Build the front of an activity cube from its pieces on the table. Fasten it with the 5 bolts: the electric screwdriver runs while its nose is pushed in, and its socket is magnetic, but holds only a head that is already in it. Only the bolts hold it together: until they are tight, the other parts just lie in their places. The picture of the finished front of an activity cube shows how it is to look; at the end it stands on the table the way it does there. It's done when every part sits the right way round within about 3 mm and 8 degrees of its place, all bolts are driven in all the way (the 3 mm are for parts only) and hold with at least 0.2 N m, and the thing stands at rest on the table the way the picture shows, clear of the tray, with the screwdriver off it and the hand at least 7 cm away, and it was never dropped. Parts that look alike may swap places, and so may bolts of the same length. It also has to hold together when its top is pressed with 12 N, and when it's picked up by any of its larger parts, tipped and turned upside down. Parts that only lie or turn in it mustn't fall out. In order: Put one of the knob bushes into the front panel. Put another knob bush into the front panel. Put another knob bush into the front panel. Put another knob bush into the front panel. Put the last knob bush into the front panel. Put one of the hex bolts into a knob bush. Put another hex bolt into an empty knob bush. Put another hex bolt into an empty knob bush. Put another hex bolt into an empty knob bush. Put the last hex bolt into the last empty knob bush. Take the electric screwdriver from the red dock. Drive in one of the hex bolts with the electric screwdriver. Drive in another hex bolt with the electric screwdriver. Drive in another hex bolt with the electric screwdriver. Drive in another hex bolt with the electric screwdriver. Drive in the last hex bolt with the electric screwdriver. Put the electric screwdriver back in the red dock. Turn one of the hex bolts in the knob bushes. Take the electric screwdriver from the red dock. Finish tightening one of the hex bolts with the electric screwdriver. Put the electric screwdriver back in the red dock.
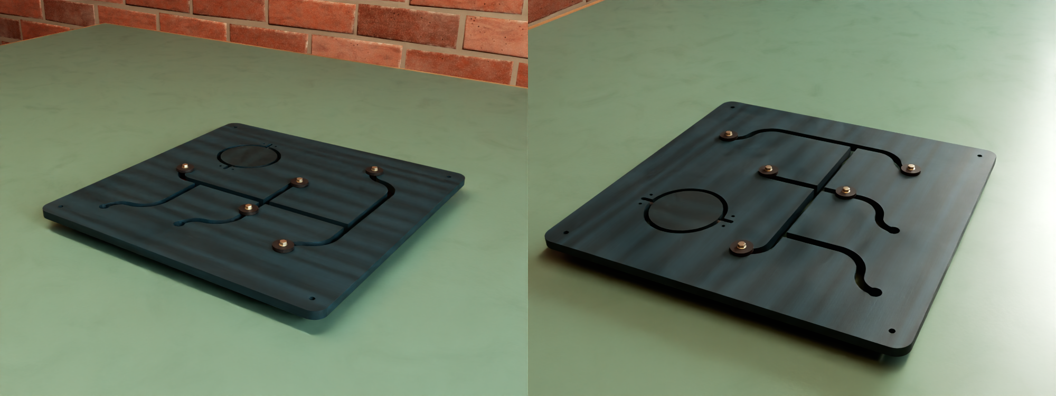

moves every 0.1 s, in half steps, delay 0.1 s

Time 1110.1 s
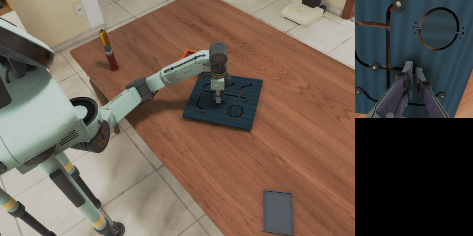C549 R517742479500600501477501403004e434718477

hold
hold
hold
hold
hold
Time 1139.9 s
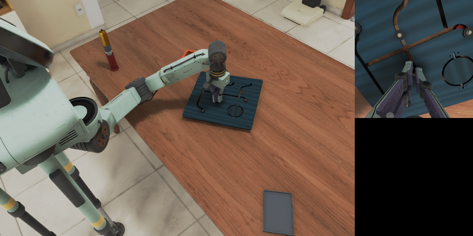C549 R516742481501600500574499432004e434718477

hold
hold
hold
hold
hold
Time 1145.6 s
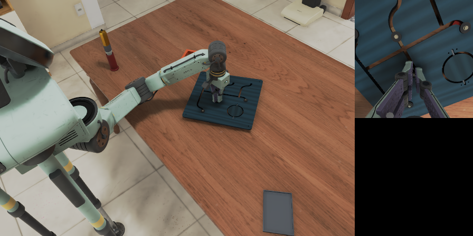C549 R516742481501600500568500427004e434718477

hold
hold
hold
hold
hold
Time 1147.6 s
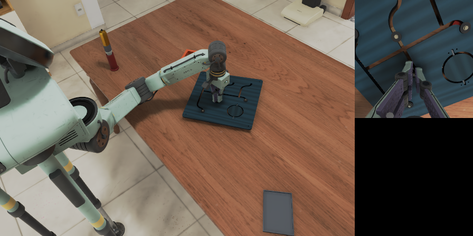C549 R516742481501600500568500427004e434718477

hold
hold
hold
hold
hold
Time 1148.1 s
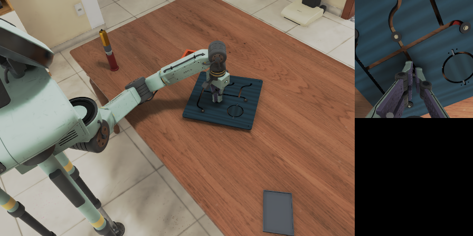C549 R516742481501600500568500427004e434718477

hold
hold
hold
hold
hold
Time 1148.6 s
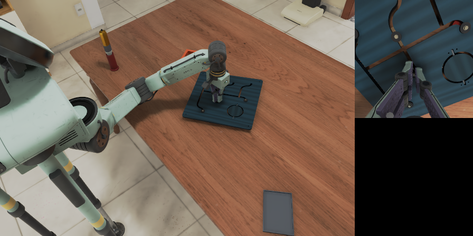C549 R516742481501600500568500427004e434718477

hold
hold
hold
hold
hold
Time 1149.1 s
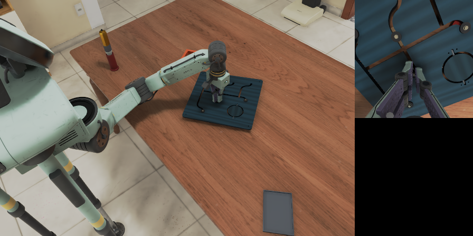C549 R516742481501600500568500427004e434718477

hold
hold
hold
hold
hold
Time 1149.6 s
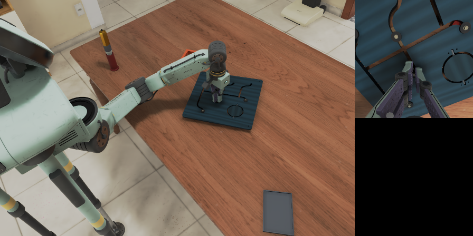C549 R516742481501600500568500427004e434718477

R504548499498502502500
R504546499498508502500
R503546497500514502500
R503546497500516502500
R502548498498516500500
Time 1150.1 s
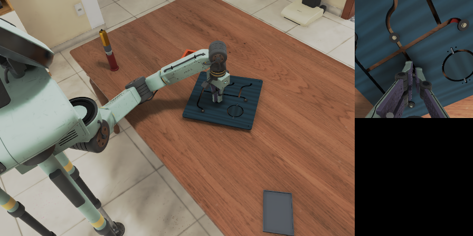C549 R517742481500600501563500422004e434718477

R502548500498510500500
R502546500
R502546500500498502500
R502546500500494502500
R502548500498490500500
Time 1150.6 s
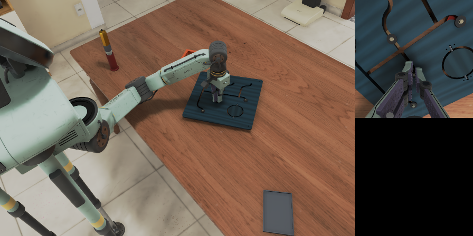C549 R517742481500600501559500420004e434717478

R502546500498488500500
R502546500498488502500
R502548500498490502500
R502548500498490500500
R502546500498488500500
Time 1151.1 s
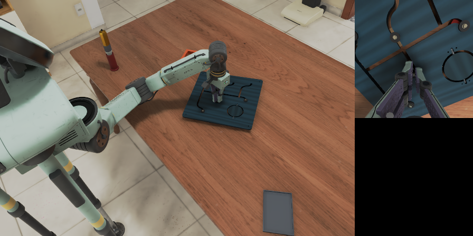C549 R516742481501600500566500425004e434718477

R502546500498488502500
R502546500498490502500
hold
hold
R503546497498506502500
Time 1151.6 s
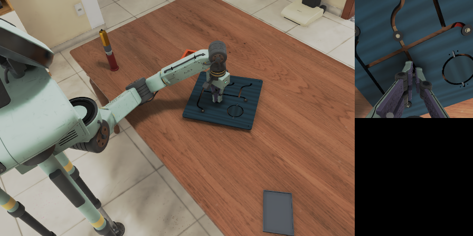C549 R516742481501600500571500429004e434719477

R503548497498512502500
R502546498500516500500
R502546498500516500500
hold
R502548500
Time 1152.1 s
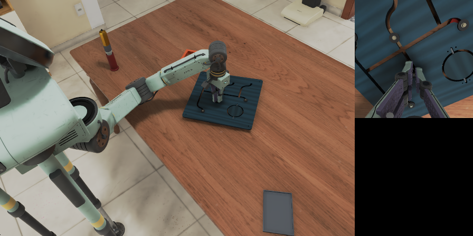C549 R517742481501600500563500423004e434718477

R502546500498498502500
R502546500498494502500
R502546500498492500500
R502548500498490500500
R502546500498488502500
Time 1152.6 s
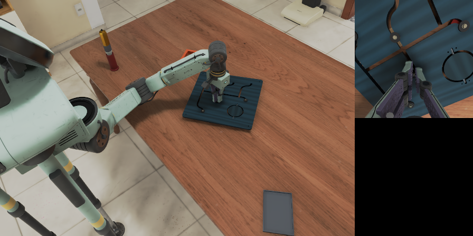C549 R517742481501600500566499425004e434718477

R502546500498488502500
R502546500498490502500
R502548500498490502500
R502546500498490502500
R502546500498490502500
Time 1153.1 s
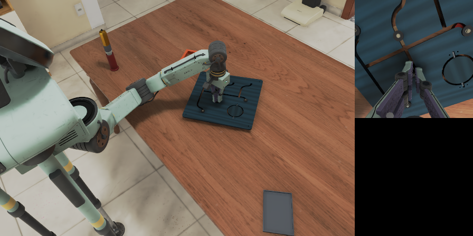C549 R516742481501600500572500431004e435719477

R502546498498492502500
R502546498500496502500
R502548498498506502500
R502546498498514502500
R502546498498516500500
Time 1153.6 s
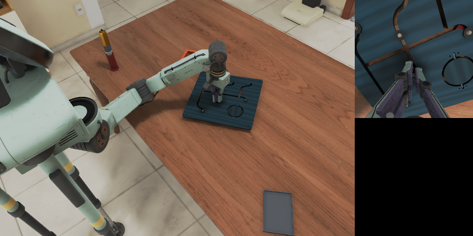C549 R516742481500600500573500432004e435719477

R502546498500516500500
hold
hold
R502546500498498502500
R502548500498494502500
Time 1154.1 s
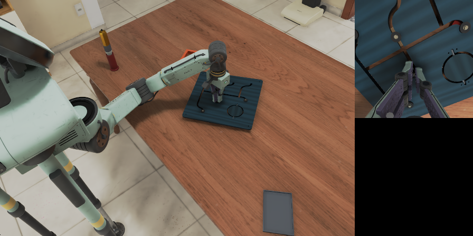C549 R516742481501600500567500426004e434719477

R502546498500492502500
R502546498498490502500
R502546500498490500500
R502548500498490500500
R502546500498490502500
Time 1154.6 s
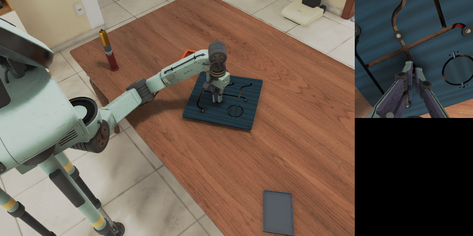C549 R516742481501600500572500431004e435719477

R502546500498490502500
R502546500498488502500
R502548500498490502500
R502546500498494502500
hold
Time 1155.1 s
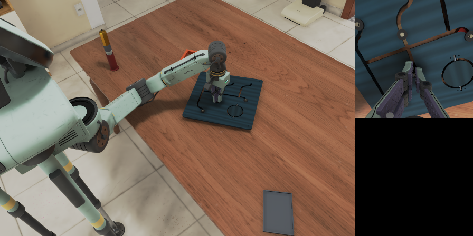C549 R516742481501600500578500437004e435720476

hold
hold
hold
hold
Re488510501
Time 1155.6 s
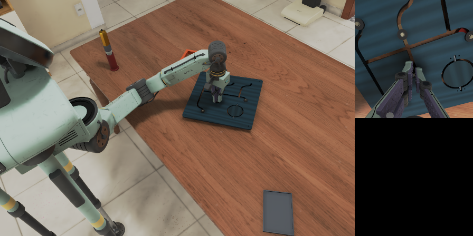C549 R516742481501600500578500438004e435720476

hold
hold
hold
hold
hold
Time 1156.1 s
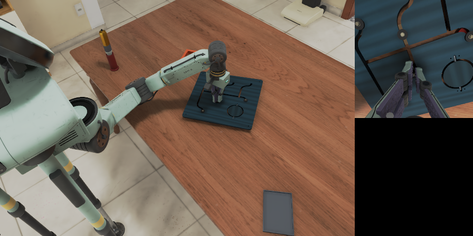C549 R516742481501600500578500438004e434718477

hold
hold
hold
hold
hold
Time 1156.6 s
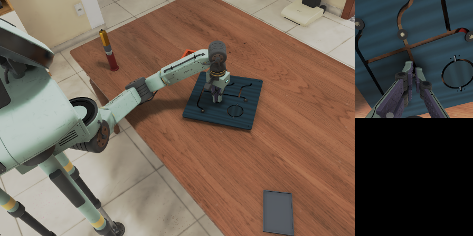C549 R516742481501600500578500438004e434718477

hold
hold
hold
hold
hold
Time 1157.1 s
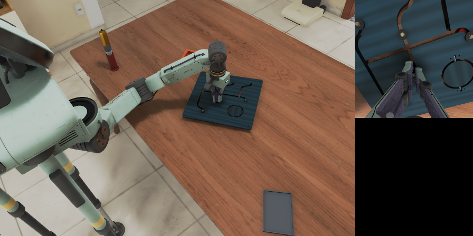C549 R516742481501600500578500438004e434718477

hold
hold
hold
hold
hold
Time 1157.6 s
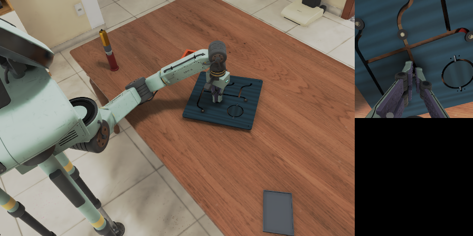C549 R516742481501600500578500438004e434718477

hold
hold
hold
hold
hold
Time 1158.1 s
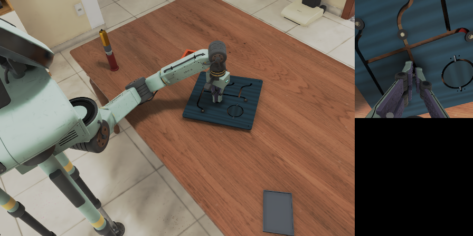C549 R516742481501600500578500438004e434718477

hold
hold
hold
hold
hold
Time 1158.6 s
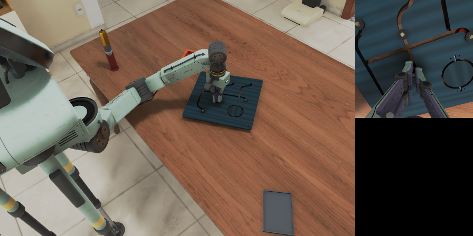C549 R516742481501600500578500438004e434718477

hold
hold
hold
hold
hold
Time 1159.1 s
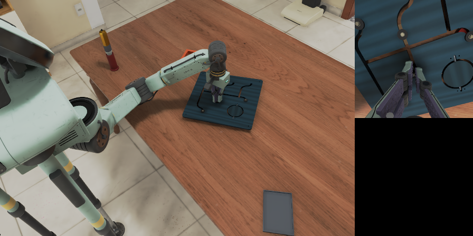C549 R516742481501600500578500438004e434718477

hold
hold
hold
hold
hold
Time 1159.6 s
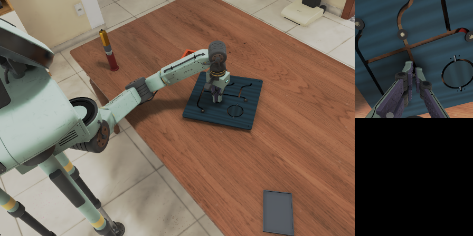C549 R516742481501600500578500438004e434718477

hold
hold
hold
hold
hold
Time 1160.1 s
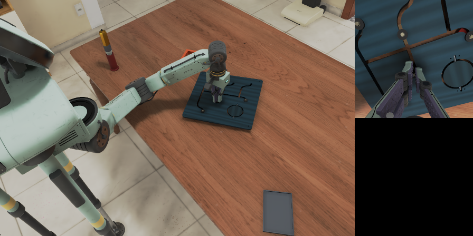C549 R516742481501600500578500438004e434718477

hold
hold
hold
hold
hold
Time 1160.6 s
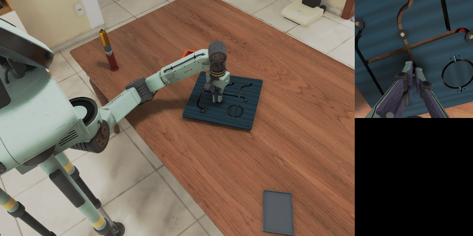C549 R516742481501600500578500438004e434718477

hold
hold
hold
hold
hold
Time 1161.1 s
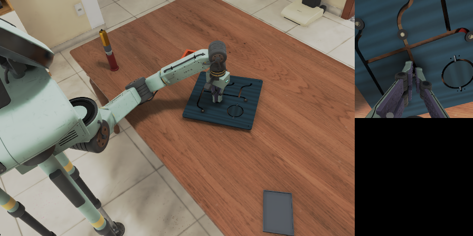C549 R516742481501600500578500438004e434718477

hold
hold
hold
hold
hold
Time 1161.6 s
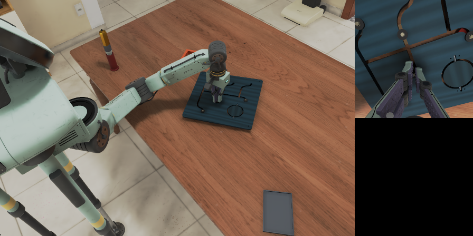C549 R516742481501600500578500438004e434718477

hold
hold
hold
hold
hold
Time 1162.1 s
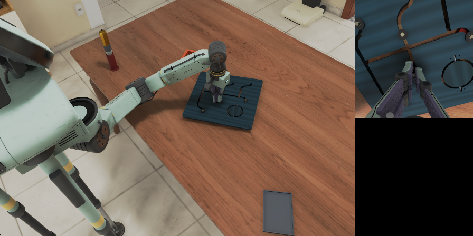C549 R516742481501600500578500438004e434718477

hold
hold
hold
hold
hold
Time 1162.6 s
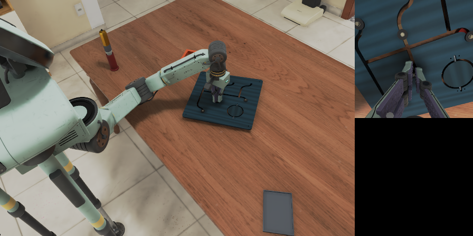C549 R516742481501600500578500438004e434718477

hold
hold
hold
hold
hold
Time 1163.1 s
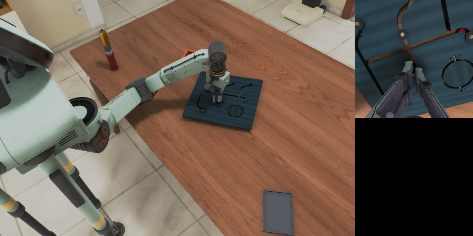C549 R516742481501600500578500438004e434718477

hold
hold
hold
hold
hold
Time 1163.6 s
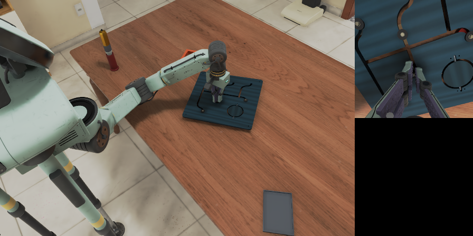C549 R516742481501600500578500438004e434718477

hold
hold
hold
hold
hold
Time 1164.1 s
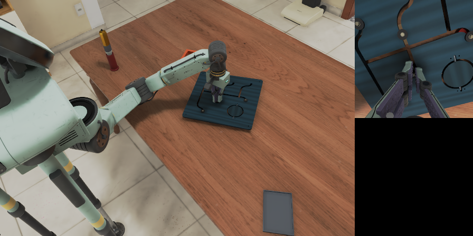C549 R516742481501600500578500438004e434718477

hold
hold
hold
hold
hold
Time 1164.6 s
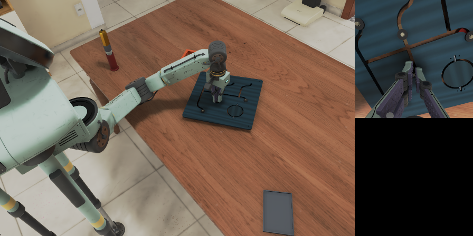C549 R516742481501600500578500438004e434718477

hold
hold
hold
hold
hold
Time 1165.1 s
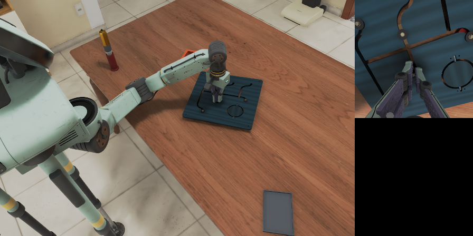C549 R516742481501600500578500438004e434718477

hold
hold
hold
hold
hold
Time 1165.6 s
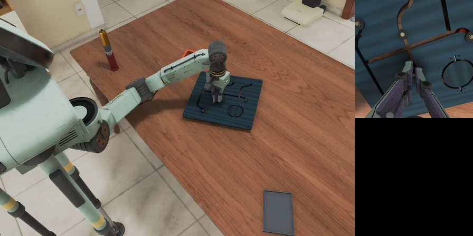C549 R516742481501600500578500438004e434718477

hold
hold
hold
hold
hold
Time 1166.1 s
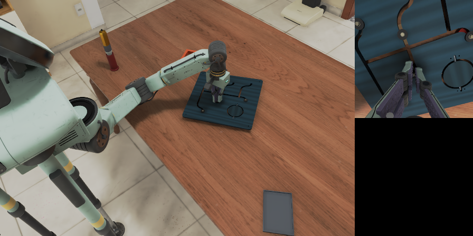C549 R516742481501600500578500438004e434718477

hold
hold
hold
hold
hold
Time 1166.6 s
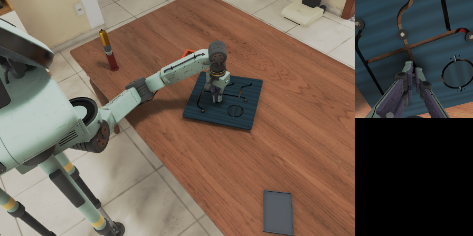C549 R516742481501600500578500438004e434718477

hold
hold
hold
hold
hold
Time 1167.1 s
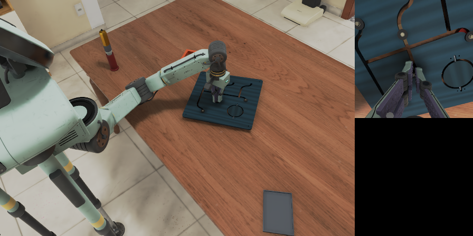C549 R516742481501600500578500438004e434718477

hold
hold
R502546498500494502500
R502544498500488502500
R502542500498486500500
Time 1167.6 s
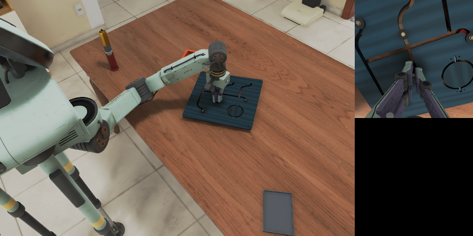C549 R516742481500600501580500440004e434718477

R502542500498484500500
R502542500498484502500
R502542500498484502500
R502542498500486500500
R502540498500486500500
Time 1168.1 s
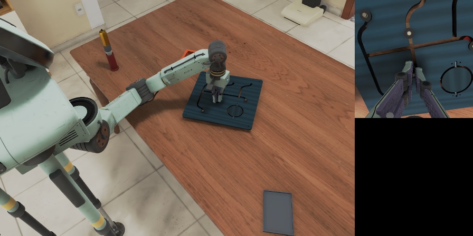C549 R516742481501600500588499452004e434719477

R502542498498486502500
R502542500498484502500
R502540498500484502500
R502542498500486502500
R502542498498486502500
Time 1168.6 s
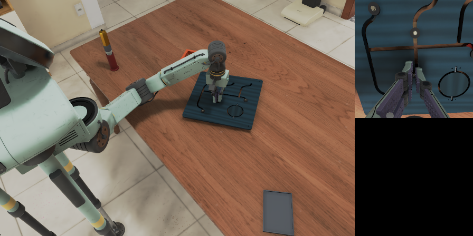C549 R516742481501600501593500464004e434719477

R502542500498486500500
R502540498498486500500
R502540498500484502500
R502542498500484502500
R502542498498486502500
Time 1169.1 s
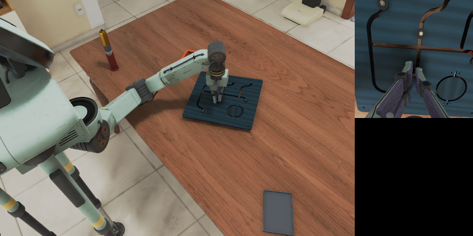C549 R516742481501600501597500475004e434719477

R502542500498486502500
R502540498498486502500
R502542498500484502500
R502542498500486502500
R502542498498486500500
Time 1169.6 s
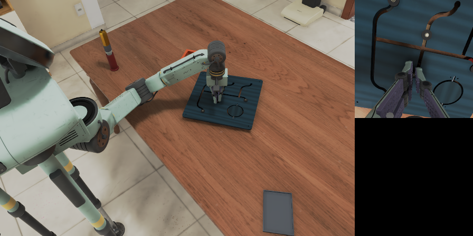C549 R515742481501600501599499488004e434719477

R502540498498486502500
R502542498500490502500
hold
hold
R502542498498500502500
